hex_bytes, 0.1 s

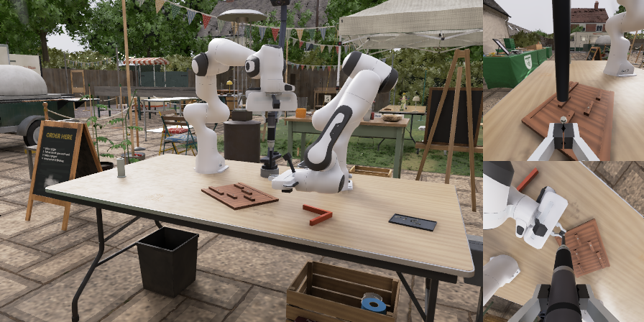R 119 151 1463, 0 100 0, -99 0 -11, 30. L 127 390 1460, -89 4 45, 45 0 89, 2. Camera 511, 0 21 98, 100 0 0

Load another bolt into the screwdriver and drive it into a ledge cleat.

8007FF800800800800FFF8008007FF800800800FFF
